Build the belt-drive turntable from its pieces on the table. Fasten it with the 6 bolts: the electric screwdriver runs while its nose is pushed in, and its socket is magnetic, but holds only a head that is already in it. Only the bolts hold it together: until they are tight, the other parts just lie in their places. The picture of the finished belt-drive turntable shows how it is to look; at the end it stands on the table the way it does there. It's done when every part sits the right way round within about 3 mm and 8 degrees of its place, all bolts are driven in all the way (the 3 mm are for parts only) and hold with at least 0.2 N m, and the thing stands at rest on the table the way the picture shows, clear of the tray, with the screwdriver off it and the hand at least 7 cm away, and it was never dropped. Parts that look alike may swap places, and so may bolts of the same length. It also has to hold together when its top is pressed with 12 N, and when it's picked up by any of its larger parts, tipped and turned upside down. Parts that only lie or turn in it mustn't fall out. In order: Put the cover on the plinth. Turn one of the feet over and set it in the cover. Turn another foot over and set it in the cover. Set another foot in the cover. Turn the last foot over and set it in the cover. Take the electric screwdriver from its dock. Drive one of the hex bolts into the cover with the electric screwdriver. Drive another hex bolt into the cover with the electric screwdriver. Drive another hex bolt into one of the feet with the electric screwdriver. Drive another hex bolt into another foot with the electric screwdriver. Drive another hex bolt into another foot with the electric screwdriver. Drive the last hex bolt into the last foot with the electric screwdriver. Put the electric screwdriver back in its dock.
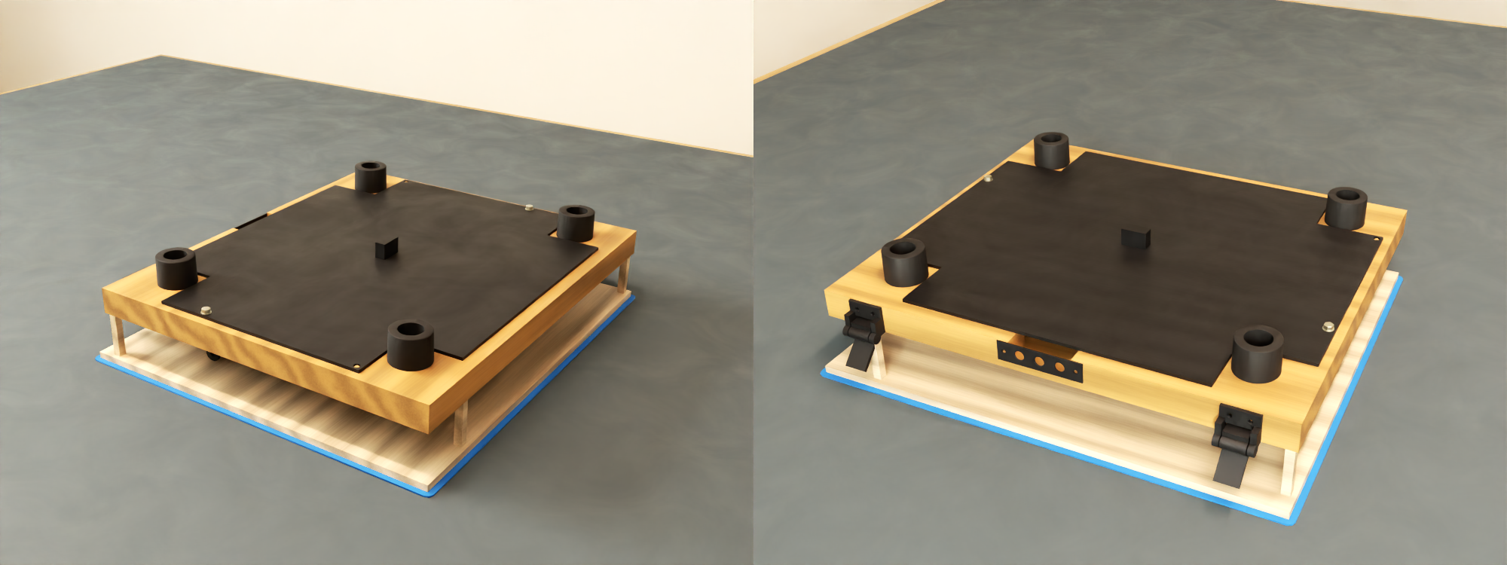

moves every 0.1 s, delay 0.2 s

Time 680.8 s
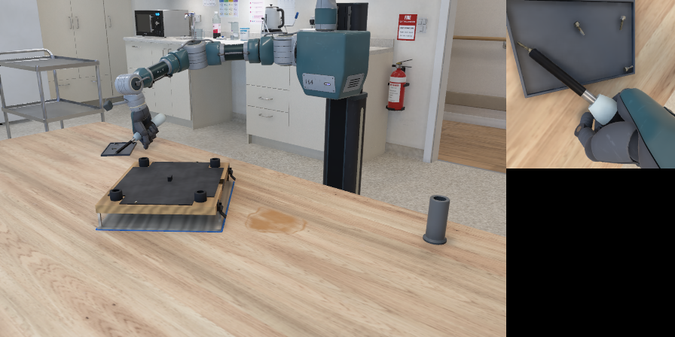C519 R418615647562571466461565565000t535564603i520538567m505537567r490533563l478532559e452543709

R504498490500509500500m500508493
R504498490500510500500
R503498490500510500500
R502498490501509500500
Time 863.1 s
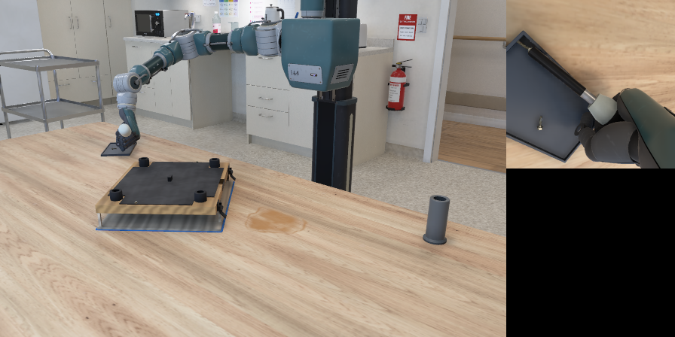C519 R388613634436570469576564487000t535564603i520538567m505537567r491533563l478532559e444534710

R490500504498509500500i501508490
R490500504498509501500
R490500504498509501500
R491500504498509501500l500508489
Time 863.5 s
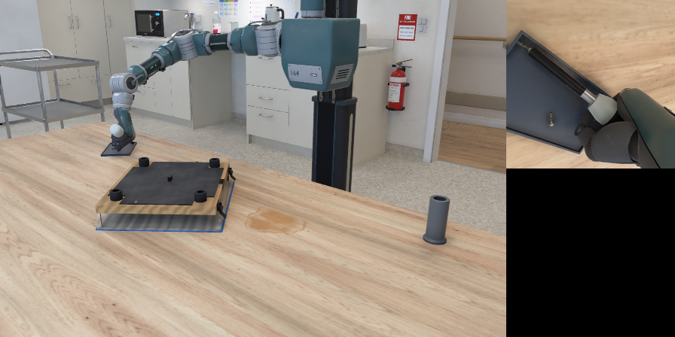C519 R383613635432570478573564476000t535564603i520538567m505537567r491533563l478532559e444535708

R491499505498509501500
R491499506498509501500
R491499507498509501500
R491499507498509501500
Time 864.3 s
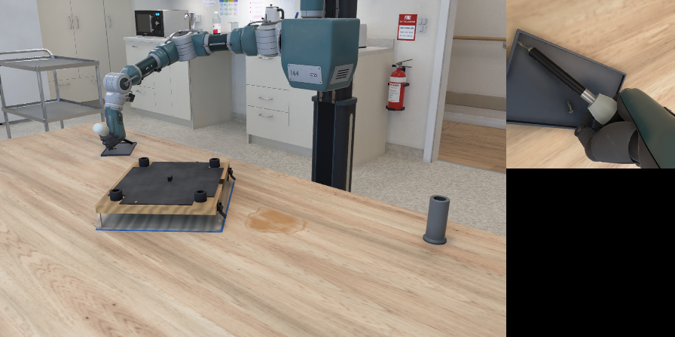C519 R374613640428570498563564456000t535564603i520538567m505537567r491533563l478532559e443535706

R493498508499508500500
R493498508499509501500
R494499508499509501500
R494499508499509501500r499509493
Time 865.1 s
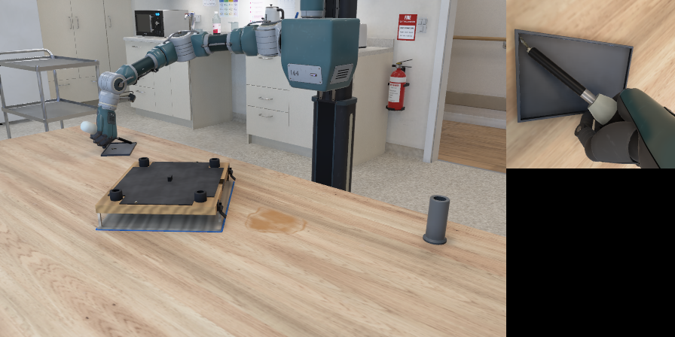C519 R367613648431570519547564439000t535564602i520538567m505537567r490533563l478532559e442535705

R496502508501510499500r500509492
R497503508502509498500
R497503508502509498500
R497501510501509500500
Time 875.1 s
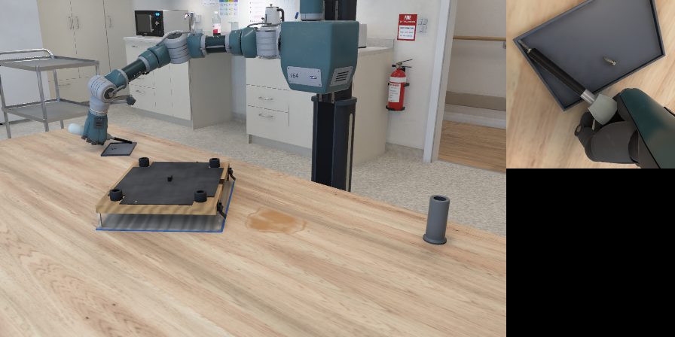C519 R363613665453551572509584446000t535564602i520538567m506537567r491533563l478532559e438535691

R503498503516506505500r498509492
R503495502516505506500
R503494502515505508500
R503492502515504509500r499509492
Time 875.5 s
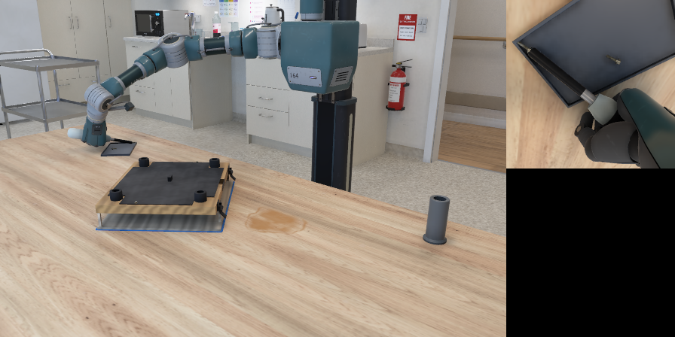C519 R363612667458530585502594467000t535564602i520538567m506537567r490533563l478532559e436538680

R503492502514504509500
R503492501514505509500
R503492501514505509500
R504492501514504509500
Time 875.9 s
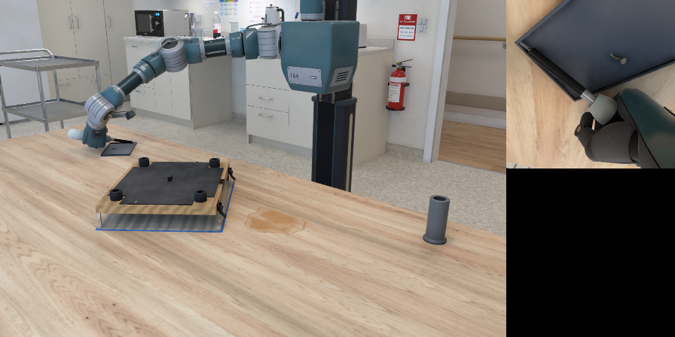C519 R364608668463503593488599492000t535564603i520538567m506537567r490533562l478532559e437540671

R504493501514504509500
R504493500514504509500
R504493499514504509500
R504493499513504509500r500509493
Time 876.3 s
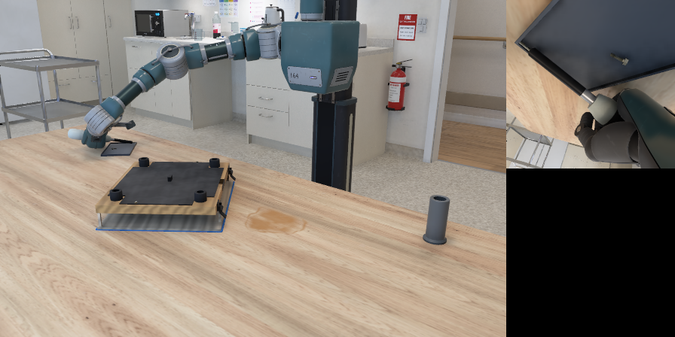C519 R365605668469482593478597511000t535564603i520538567m506537567r490533562l478532559e438546661

R503493499509503507500l501508489
R502495499504501504500
R500495499
R500494500
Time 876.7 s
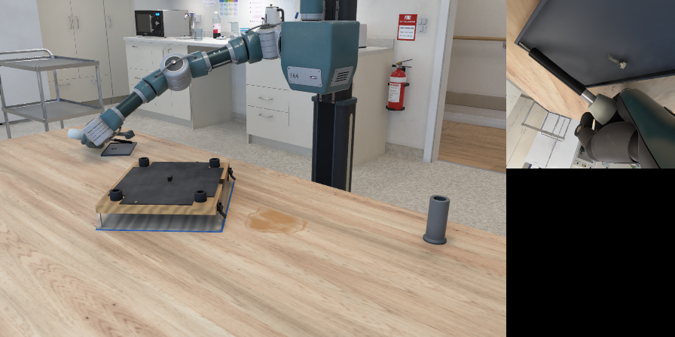C519 R366602667476467591472592526000t535564603i520538567m506537567r491533563l478532559e442553653

R500492500
R501490500l500508489
R501491500
R502494500
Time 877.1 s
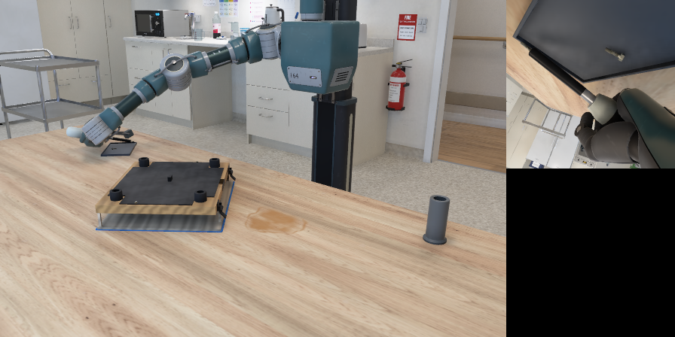C519 R365600667476466591471592526000t535564602i520538567m506537567r491533563l478532559e441552653

hold
Rm499508494
Rr499509492
hold
hold
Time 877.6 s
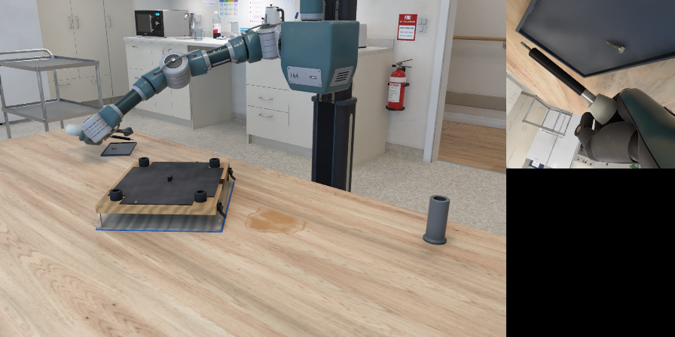C519 R365599667475466591471592526000t535564602i520538567m505537567r491533563l478532559e441551653

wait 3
Ri500508491
hold
Rm500508493r498509493
Rl500508490
hold
hold
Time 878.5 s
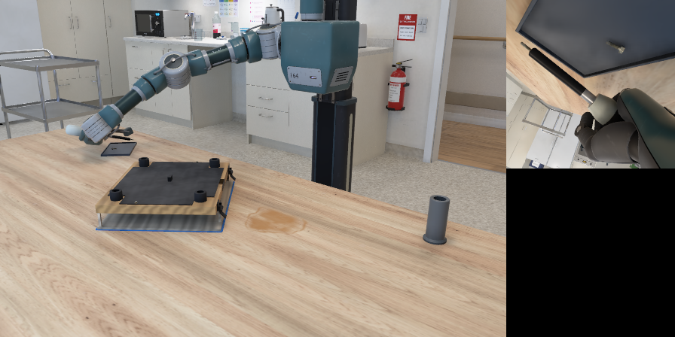C519 R365599667475466591471592526000t535564602i520538567m505537567r490533563l478532559e441551653

hold
Ri501508491
Rr500509492
hold
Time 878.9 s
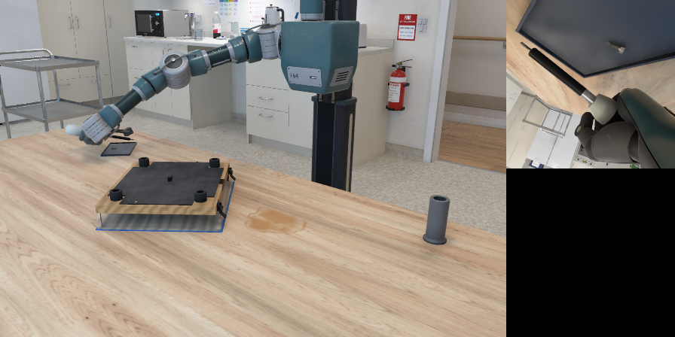C519 R365599667475466591471592526000t535564602i520538567m505537567r491533563l478532559e441551653

hold
Rm500508494l501508489
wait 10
Ri501508490l500508489
hold
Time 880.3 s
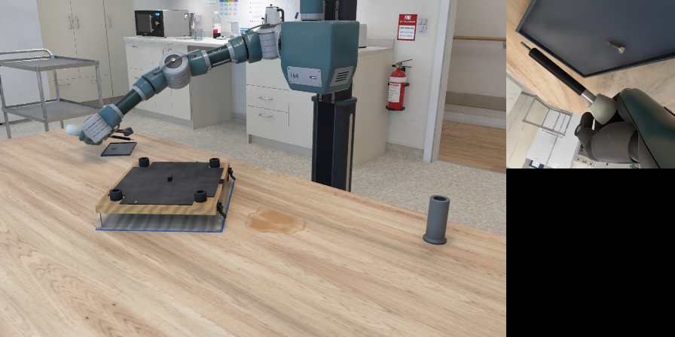C519 R365599667475466591471592526000t535564602i520538567m505537567r491533563l478532559e441551653

Rr499509493
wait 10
Rm500507493
hold
hold
Rr499509492
hold
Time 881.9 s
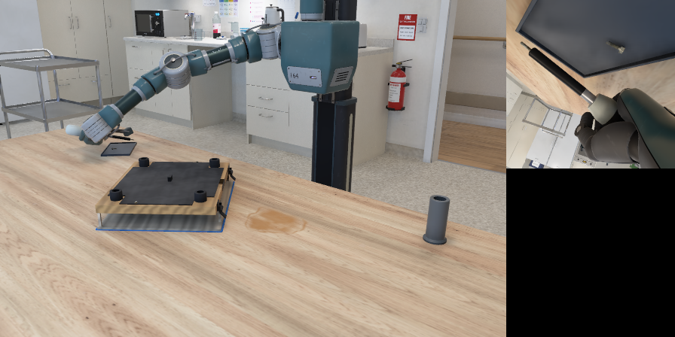C519 R365599667475466591471592526000t535564602i520538567m506537567r491533563l478532559e441551653

hold
hold
Rm500508494
hold
hold
hold
Ri500508490
hold
hold
hold
hold
hold
Ri501508490
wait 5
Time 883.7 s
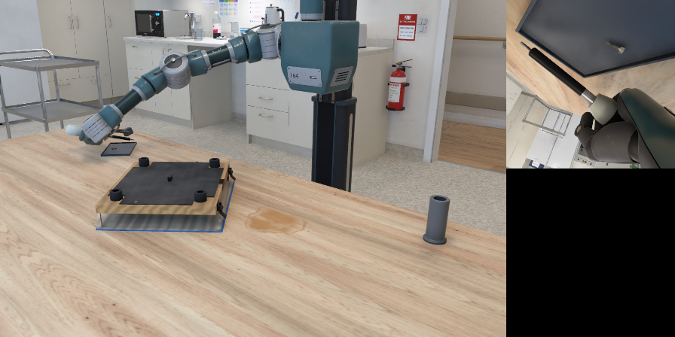C519 R365599667475466591471592526000t535564602i520538567m506537567r491533563l478532559e441551653

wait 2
R504493496498499500500
R506486489496497500500r498509493
R510482477493493500500
R514483465490489500500
R516485457488486500500
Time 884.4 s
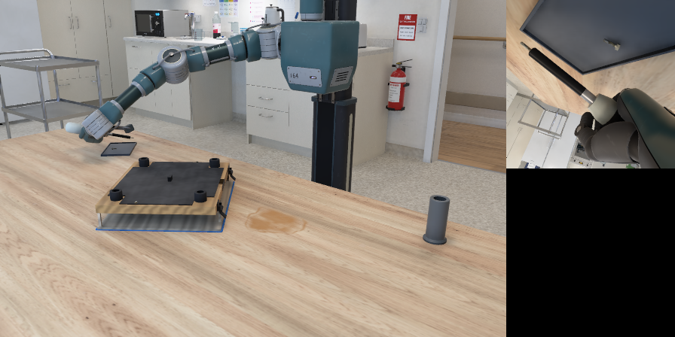C519 R367595661471471591470593520000t535564602i520538567m506537567r490533563l478532559e438543657

R517487455487486499500r499509492
R517488455487486499500
R517488456488486499500
R518487455487485499500
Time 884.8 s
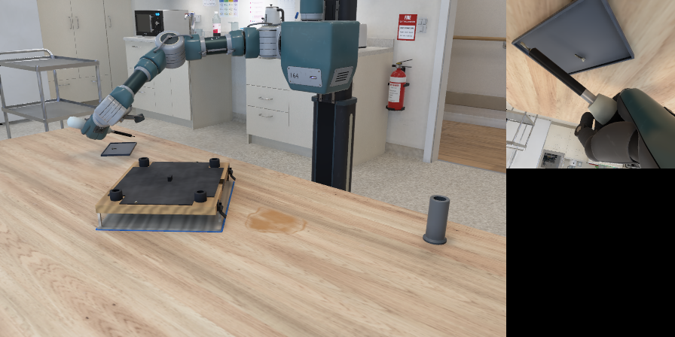C519 R372590642452487586469595497000t535564602i520538567m506537567r490533563l478532559e437533661

R518485455487485499500
R517486455487486500500r500509492
R516488454488486499500
R516489453488485499500
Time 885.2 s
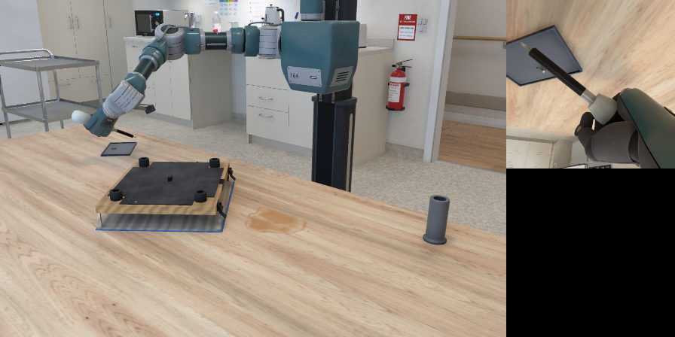C519 R378586622434501575472592474000t535564602i520538567m506537567r491533563l478532559e437527661

R517489453487485499500m499508494l500508490
R517489455487485499500
R516488456487485499500r499509493
R515487457487485499500
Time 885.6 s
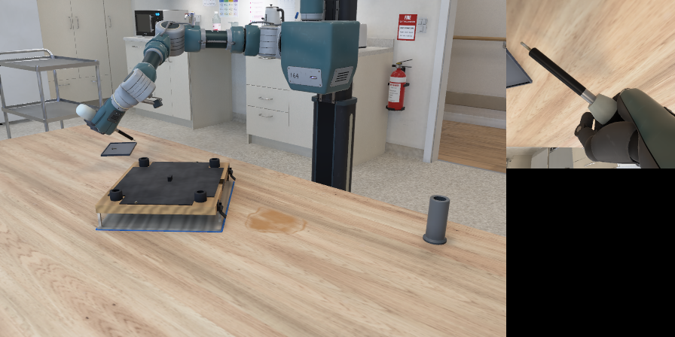C519 R383582601419514557481586453000t535564602i520538567m505537567r491533563l478532559e437525659

R515487458488485499500
R516488458488485499500e502496494
R516489458487485499500
R516488457487485499500m500508493
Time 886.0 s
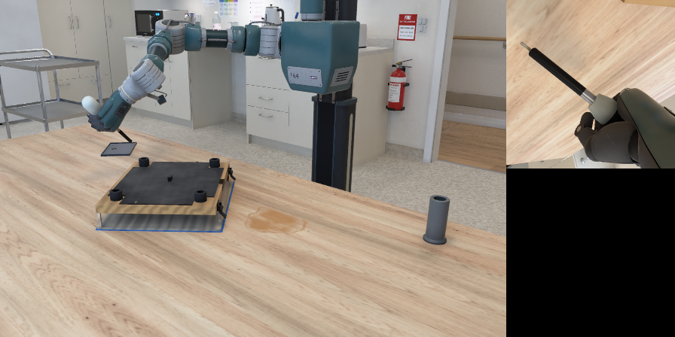C519 R389578582409522535494576435000t535564602i520538567m505537567r491533563l478532559e438523656

R516487455488485499500
R515487455488485499500l500508489e502501489
R514488456488485498500r499509492
R514488457487485498500
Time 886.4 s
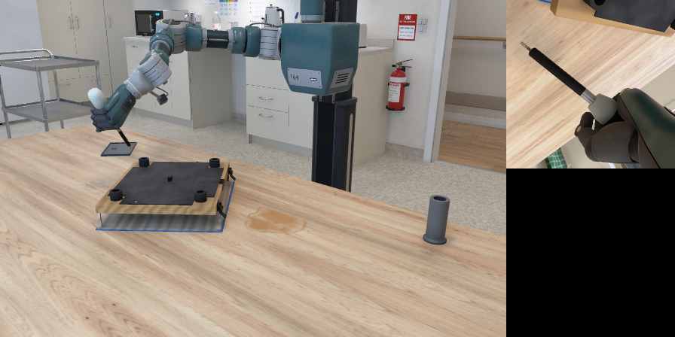C519 R395572559404527507512562422000t535564602i520538567m505537567r491533563l478532559e439523653

R514490457487484499500
R513489456487484499500e504506487
R514489456488485499500
R514490457488485499500
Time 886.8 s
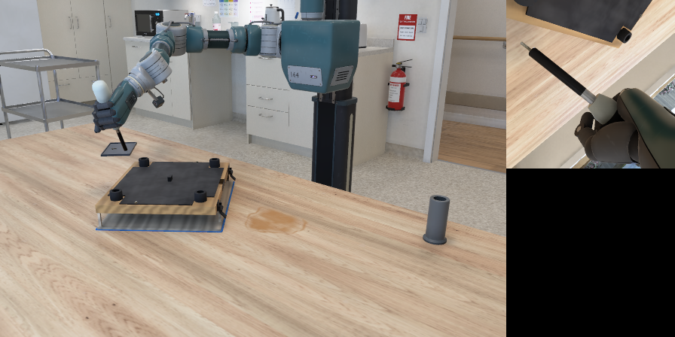C519 R399568541405528484528548417000t535564602i520538567m505537567r491533563l478532559e440525648

R514492457487484499500m500508494
R513495457488484499500e508511479
R513497457488485499500
R513498457488485499500
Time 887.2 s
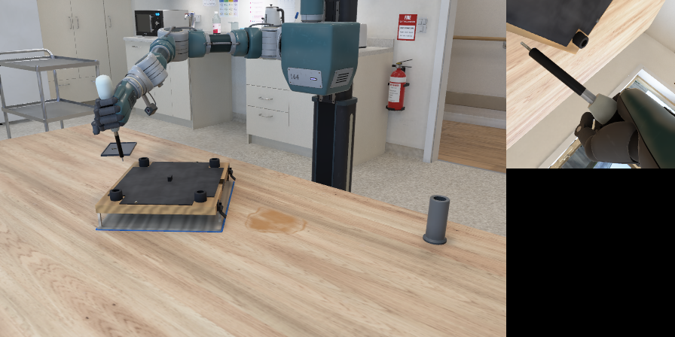C519 R405565519413522457549532419000t535564602i520538567m505537567r491533563l478532559e443530640

R513503458488485499500
R512501460488486499500
R512502463489487499500
R509499471491490500500
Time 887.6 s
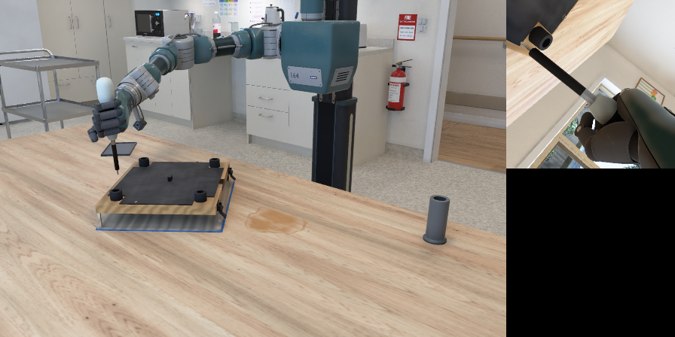C519 R410566500424514436565518426000t535564602i520538567m505537567r491533563l478532559e449535628

R507498480494493500500
R505499490497496499500
hold
hold
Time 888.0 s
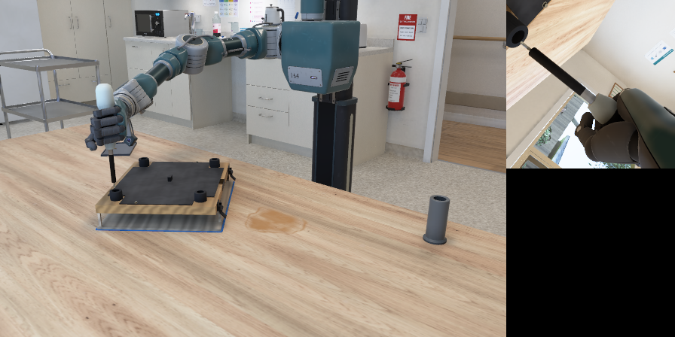C519 R412565491430508429572512432000t535564602i520538567m505537567r491533563l478532559e459534615

R502499503501500500500
Rl501508490
hold
hold
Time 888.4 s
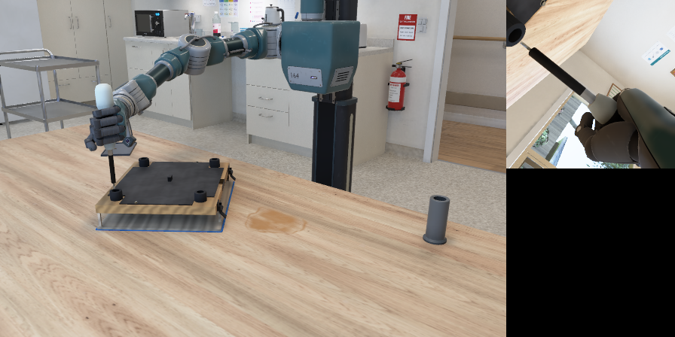C519 R411565491431509429572513432000t535564602i520538567m505537567r491533563l478532559e459534615

R503499502501500499500
Rm501507493
hold
hold
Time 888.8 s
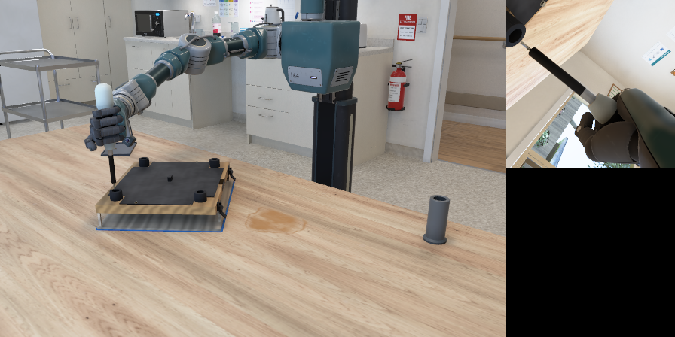C519 R411565491431509429572512432000t535564602i520538567m506537567r491533563l478532559e460534615

hold
Rm500508494l500508490
hold
Rm499508494
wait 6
